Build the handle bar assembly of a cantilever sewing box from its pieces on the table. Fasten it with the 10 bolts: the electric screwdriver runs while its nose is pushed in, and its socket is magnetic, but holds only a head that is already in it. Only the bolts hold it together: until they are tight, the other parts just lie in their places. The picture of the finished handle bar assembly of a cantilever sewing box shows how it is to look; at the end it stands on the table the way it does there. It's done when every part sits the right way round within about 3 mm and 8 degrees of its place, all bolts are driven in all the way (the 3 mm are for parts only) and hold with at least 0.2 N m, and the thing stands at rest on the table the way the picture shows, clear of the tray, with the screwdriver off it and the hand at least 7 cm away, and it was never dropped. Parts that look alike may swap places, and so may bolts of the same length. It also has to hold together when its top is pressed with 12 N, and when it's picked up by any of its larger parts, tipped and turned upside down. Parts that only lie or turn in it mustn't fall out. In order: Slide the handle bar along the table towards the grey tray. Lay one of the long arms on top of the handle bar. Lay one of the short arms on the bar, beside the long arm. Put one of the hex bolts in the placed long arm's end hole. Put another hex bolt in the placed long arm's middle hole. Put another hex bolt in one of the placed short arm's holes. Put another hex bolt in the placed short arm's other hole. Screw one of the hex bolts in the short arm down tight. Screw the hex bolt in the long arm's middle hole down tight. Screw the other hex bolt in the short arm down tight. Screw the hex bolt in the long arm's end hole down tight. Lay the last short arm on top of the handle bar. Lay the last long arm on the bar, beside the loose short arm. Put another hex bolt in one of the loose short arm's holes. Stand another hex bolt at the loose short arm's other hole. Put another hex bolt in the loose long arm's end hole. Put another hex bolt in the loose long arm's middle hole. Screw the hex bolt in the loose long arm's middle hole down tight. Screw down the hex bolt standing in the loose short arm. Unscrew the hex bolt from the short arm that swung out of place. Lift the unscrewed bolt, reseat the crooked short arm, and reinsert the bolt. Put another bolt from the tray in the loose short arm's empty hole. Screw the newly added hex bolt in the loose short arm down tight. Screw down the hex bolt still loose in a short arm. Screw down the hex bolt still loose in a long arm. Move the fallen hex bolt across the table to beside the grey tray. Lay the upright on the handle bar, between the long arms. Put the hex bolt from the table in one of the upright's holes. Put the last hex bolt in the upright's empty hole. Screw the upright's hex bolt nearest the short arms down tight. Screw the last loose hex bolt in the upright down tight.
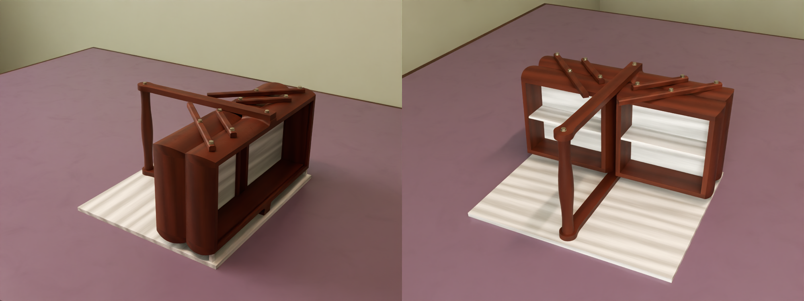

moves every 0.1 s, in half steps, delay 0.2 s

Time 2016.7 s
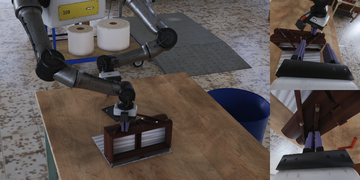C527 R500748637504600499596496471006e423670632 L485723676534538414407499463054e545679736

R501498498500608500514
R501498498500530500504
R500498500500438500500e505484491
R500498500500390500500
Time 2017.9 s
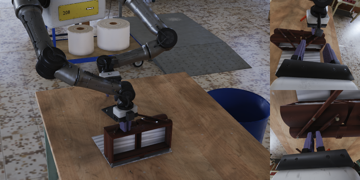C527 R500748639503600503558496581010e425664630 L485723675534538414407499463054e545679736

R500500500500382500500
R500500500500380500500
R500500500500380500500e511482496
R500500500500380500500
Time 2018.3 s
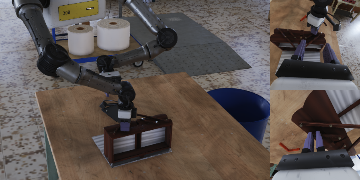C527 R499748640501600504484496599010e427661628 L485723675534538414407499463054e545679736

R500500500500382500500
R500500500500382500500e510484498
R499500502500380500500
R500500500500380500500
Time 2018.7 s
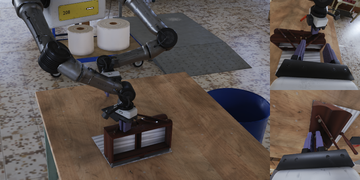C527 R497748640497600503408496539010e429658628 L485723676534538414407499463054e545679736

R500500500500382500500e510486498
R500500500500382500500
R500498500500380500500
R500500500500380500500e508488499
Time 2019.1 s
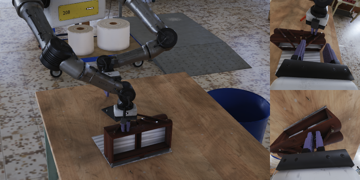C527 R496748638496600499412496452010e431655627 L485723675534538414407499463054e545679736

R502500501500382500490
R502500501500382500500
R500498500500386500500e506490500
R500498500500426500500
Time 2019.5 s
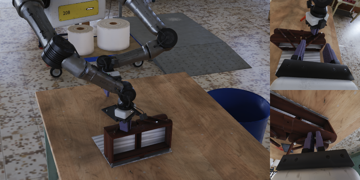C527 R497748637498600496482496402009e433653628 L485723676534538414407499463054e546679736

R502498501500472500500
hold
R502498501501500498500
hold
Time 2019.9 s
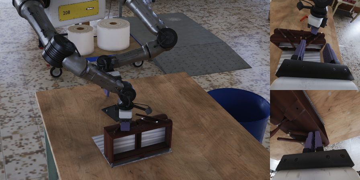C527 R497748637499600496504496400006e434652628 L485723675534538414407499463054e546679736

hold
R502498501500500500500
hold
hold
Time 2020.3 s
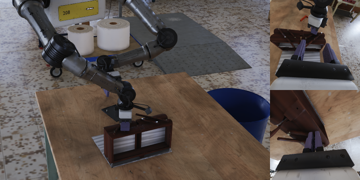C527 R497748637500600496504496400006e433652627 L485723675534538414407499463054e546679736

hold
hold
R502500501500526500500
R502500501500574500500
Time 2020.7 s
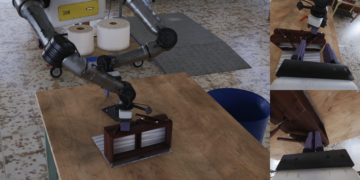C527 R497748637500600496504496400006e433652627 L485723675534538414407499463054e546679736

R502500501501608498500e494506500
R502500501501618498500
R502500501500620500500
R502500501500622500500e493508499
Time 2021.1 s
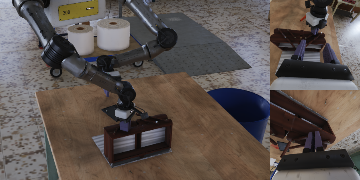C527 R497748638497600498432496427006e432654628 L485723675534538414407499463054e545678736

R502500501501622498500
R502500501500620500500
R502500501500620500500e493510502
R502500501500620500500
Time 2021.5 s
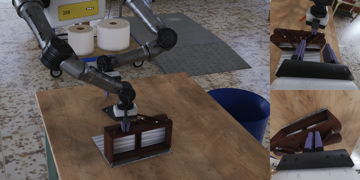C527 R497748639496600501400496508006e431656628 L485723675534538414407499463054e545679736

R502500501501620498500
R502500501501620498500e492512501
R502500501500620500500
R502500501500620500500
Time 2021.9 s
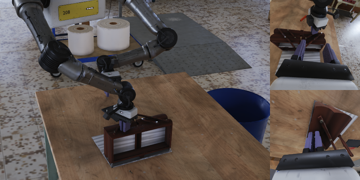C527 R498748640498600504436496576006e429659628 L485723675534538414407499463054e545679736

R502500501501620498500e490516502
R502500501501620498500
R502500501500620500500
R502500501500620500500e490516505
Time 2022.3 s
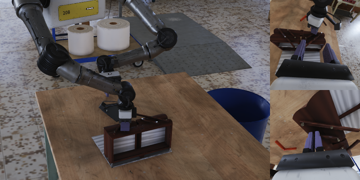C527 R500748640502600504530496595006e427662629 L485723675534538414407499463054e545679736

R502500501501622498500
R503500500501620498500
R503498500500620500500e491518508
R503500500498620499500
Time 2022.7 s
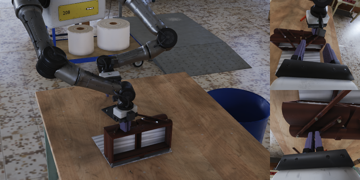C527 R500748638504600501593496535006e425666630 L485723676534538414407499463054e545679736

R503500500498620499500
R501500498501620498500e489520509
R501500498501620498500
R500500500500618500500
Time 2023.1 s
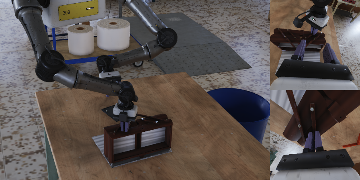C527 R499748637503600498591496459006e423671632 L485723676534538414407499463054e545679736

R500500500497566500514
R500500500498470499504e504490493
R500498500500404500500
R498500499500382500500
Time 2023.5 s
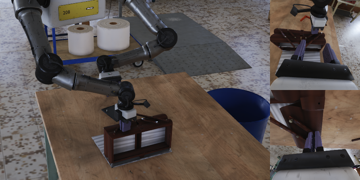C527 R499748637503600497569496427011e422673633 L485723676534538414407499463054e545679736

R500500500500380500500e511478488
R499500502500380500500
R501498498500382500500
R500500500500382500500e512478492
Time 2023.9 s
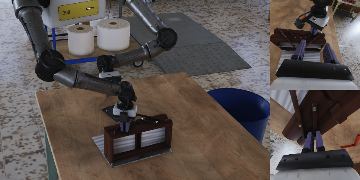C527 R500748638505600500598495519010e424668631 L485723675534538414407499463054e545679736

R500500500500380500500
R501500498500380500500
R500500500499380502500e514480493
R500500500500380500500
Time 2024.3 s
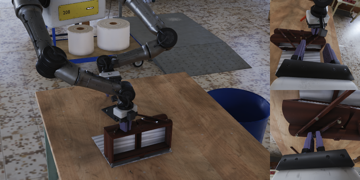C527 R500748639503600503547496588010e426664629 L485723675534538414407499463054e545679736

R500498500500382500500
R500500500500382500500e513482498
R502500501499380502500
R502500501500380500500
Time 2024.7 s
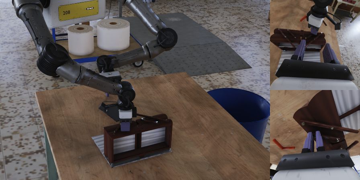C527 R499748640500600504471496596010e428660628 L485723675534538414407499463054e545679736

R500500500500380500500
R498500499500382500500e511484496
R500500500500382500500
R500500500500380500500
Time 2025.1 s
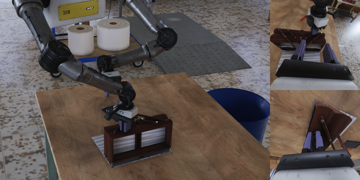C527 R497748640497600502404496526010e430657628 L485723676534538414407499463054e545679736

R499500502500380500500e508488499
R500500500500382500500
R501500498500382500500
R500500500500380500500e508488499
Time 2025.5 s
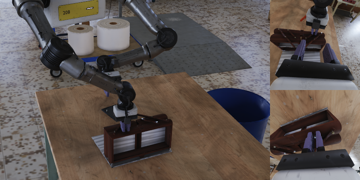C527 R497748638496600499413496450010e432654628 L485723675534538414407499463054e545679736

R500500500500380500490
R500500500500382500500
R498500499500408500500
R498500499500454500500e504492498
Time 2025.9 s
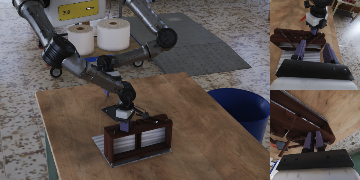C527 R497748637499600496485496401010e433653628 L485723675534538414407499463054e545679736

R500500500
hold
hold
hold
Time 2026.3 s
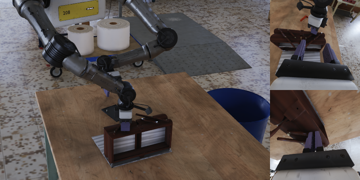C527 R498748637500600496505496400006e434652628 L485723676534538414407499463054e546679736

hold
hold
hold
hold
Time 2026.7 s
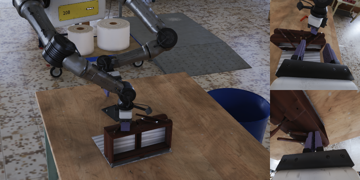C527 R498748637500600496505496400006e434652628 L485723675534538414407499463054e546679736

hold
R500500500500508500500
R500500500500550500500
R500500500500594500500
R499500502500614500500e494506500
R499500502500618500500
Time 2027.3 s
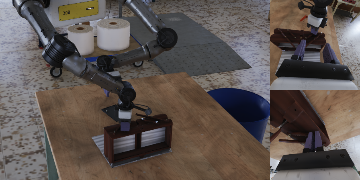C527 R497748637499600496479496402006e433653628 L485723675534538414407499463054e546679736

R499500502500620500500
R499498502500620500500e493508499
R499498502500620500500
R500498503502618501500
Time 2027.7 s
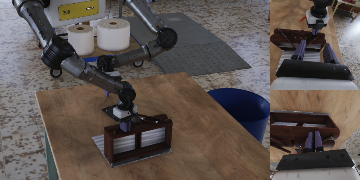C527 R497748639496600499406496465006e431655628 L485723676534538414407499463054e545679736

R500498500502618501500e494510500
R500500500500620500500
R500500500500620500500e492510501
R502498501501620498500
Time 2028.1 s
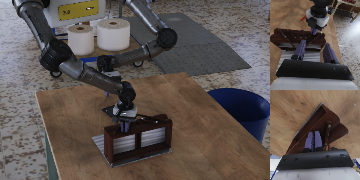C527 R497748640497600503414496551006e430658628 L485723676534538414407499463054e545679736

R502500501500620500500
R502500501500620500500e495512503
R503500500500618500500
R503498500500618500500
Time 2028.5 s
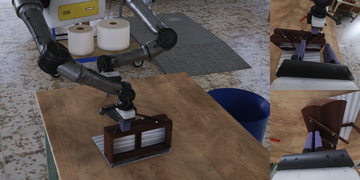C527 R499748640500600504487496599006e428661628 L485723676534538414407499463054e545679736

R503498500498620499500
R503498500498620499500e489514504
R503500500500618497500
R501500498501618498500
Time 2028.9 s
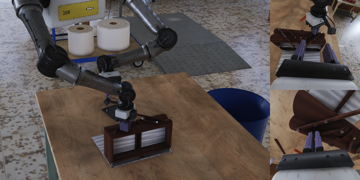C527 R500748639503600503561496579006e426664630 L485723676534538414407499463054e545679736

R501500498501620498500e491518508
R501500498500620500500
R501500498497620500500
R501500498498618499500e491520508
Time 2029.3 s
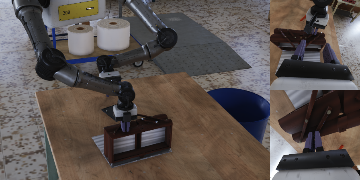C527 R500748637504600500600496502006e424669631 L485723676534538414407499463054e545678736

R501500498500618500500
R501500498500602500514
R501500498498520499504
R500500500498430499500e506482490
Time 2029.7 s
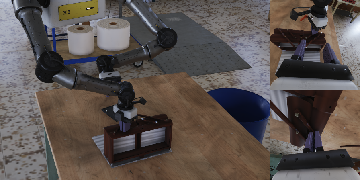C527 R499748636502600497565496424006e422673634 L485723676534538414407499463054e545679736

R500500500500388500500
R500500500500382500500
R499500502500382500500e511478488
R499498502500380500500
